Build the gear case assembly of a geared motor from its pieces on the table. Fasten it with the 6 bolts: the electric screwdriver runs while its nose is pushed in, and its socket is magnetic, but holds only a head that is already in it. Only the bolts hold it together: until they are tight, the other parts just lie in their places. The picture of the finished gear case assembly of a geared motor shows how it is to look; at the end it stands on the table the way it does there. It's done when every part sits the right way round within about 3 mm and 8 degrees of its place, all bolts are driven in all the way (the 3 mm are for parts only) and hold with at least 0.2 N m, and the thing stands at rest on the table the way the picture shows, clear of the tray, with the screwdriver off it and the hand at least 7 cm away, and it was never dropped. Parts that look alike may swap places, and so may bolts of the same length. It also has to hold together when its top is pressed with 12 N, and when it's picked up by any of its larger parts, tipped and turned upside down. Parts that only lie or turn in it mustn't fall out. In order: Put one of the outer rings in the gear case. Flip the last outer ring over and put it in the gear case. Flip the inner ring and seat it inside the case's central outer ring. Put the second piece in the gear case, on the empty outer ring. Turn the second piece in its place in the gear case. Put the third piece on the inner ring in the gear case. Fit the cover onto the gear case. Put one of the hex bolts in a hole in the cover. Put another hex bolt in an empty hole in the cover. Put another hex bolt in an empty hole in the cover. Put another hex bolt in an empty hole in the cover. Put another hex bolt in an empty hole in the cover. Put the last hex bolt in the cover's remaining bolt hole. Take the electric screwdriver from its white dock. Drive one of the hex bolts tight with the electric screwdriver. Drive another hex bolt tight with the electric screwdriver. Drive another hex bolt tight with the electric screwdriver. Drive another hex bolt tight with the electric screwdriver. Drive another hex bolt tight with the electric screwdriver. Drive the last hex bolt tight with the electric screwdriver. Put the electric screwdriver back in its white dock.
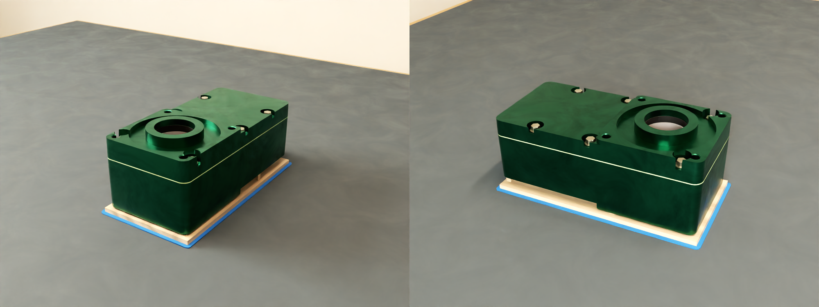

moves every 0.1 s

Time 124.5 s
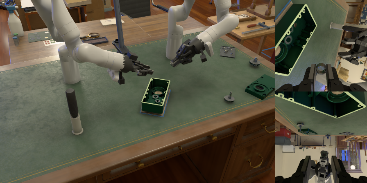C537 R513656500580548535460500592033e411552493 L545658517422552465460416463016e579547570

R462490478494500515505 L489511496514494489500
R458488476493500516500 L490511496513494489500
R455487474492499517508 L490510496512494490500
R454488473492499518500 L490509497511494490500
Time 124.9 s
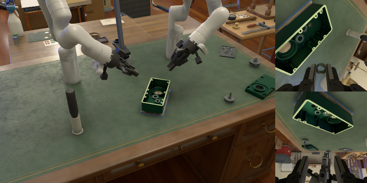C537 R495652490568568529460500592041e410541511 L540663515434569471453431444016e567543575

R454489473493499518500 L491509498510493490500
R453487472493500518500 L492509498510493490500
R453487471492500518505 L492509497509494491500
R453486470492499518500 L492508496509494491500
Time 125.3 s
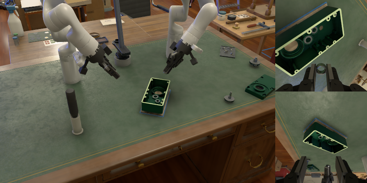C537 R475646479549585521460500592046e410536523 L537666514446581476451447431016e558541579

R453487471492499519503 L493508497509494491500
R453486471492500519500 L493507497508494492500
R453486472492499518500 L493507497507494492500
R452487472493499518500 L493508498507493491500
